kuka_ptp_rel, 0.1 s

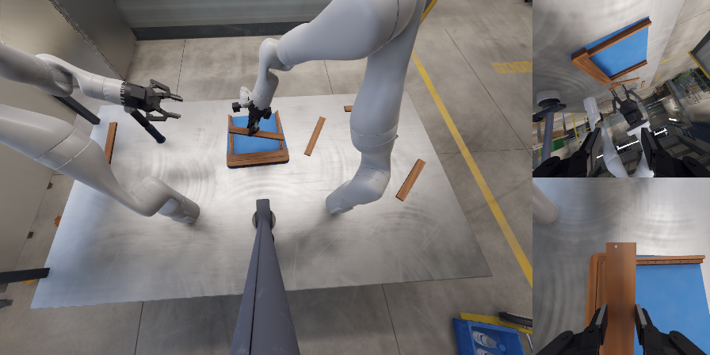R joints 51 29 21 103 -40 51 84, 375 36 160, -11 33 -94, 99 5 -10, 34. L joints -49 28 -17 110 -42 88 -15, 382 294 299, -1 -90 -43, 91 -18 36, 52. Camera -104 -3 800, 36 -2 -93, -6 -100 0

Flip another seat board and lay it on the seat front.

R: PTP_REL {A1 3.79, A2 3.45, A3 2.42, A4 -3.20, A5 2.75, A6 2.52, A7 -4.07}
R: GRIP(23.4)
L: PTP_REL {A1 -1.29, A2 -0.44, A3 0.72, A4 -1.48, A5 2.22, A6 0.39, A7 1.71}
